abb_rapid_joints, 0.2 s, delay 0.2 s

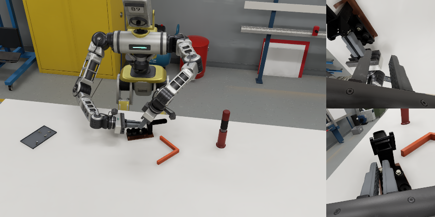R joints 38 20 -42 72 -64 71 -84, 458 19 60, -18 97 -19, 98 18 -1, 8. L joints 96 14 -104 46 -47 82 95, 560 50 148, -19 -46 -87, 93 -37 0, 32. Torso joints 325. Base. Camera 1684 150 1055, -81 -1 -59, -3 100 2
T_ROB_R: MoveAbsJ [38.3,20.3,-42.3,72.1,-64.1,71.4,-83.8], vmax, fine, tool0;
T_ROB_R: g_MoveTo 8.2;
T_ROB_L: MoveAbsJ [96.5,14.2,-104.0,46.2,-46.9,81.6,95.4], vmax, fine, tool0;
T_ROB_L: g_MoveTo 31.8;
Set_torso [325.0];
Set_base [0.0,0.0,0.0];

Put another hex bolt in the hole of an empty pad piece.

T_ROB_R: MoveAbsJ [38.0,19.6,-41.6,70.1,-63.1,72.3,-86.0], vmax, fine, tool0;
T_ROB_R: g_MoveTo 0.2;
